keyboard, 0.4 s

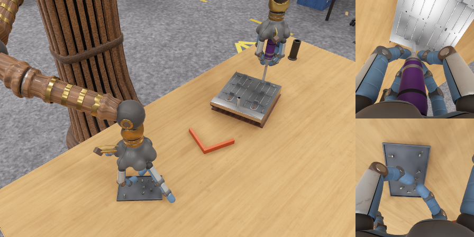R -129 836 619, -1 100 0, 63 0 78, 13, tips 0 -16 163, 146 0 158, 0 16 162, -146 0 158. L 382 694 1127, 0 100 -5, -82 -3 -57, 20, tips 0 21 177, 24 0 178, 2 -19 177, -16 0 177. Base. Camera 1630, 0 68 74, 100 0 0

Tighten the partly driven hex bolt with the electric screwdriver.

L> a2 s3 x15 index -1 0 0
